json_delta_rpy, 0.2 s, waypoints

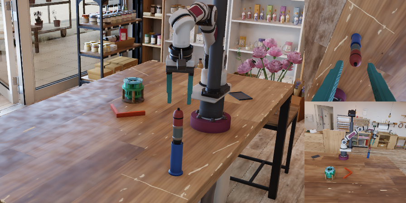R -70 459 263, 6 -16 -99, 92 39 -1, 48. Camera -580 1514 665, 47 -82 -33, -86 -51 3

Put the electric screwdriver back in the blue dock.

{"done": true}
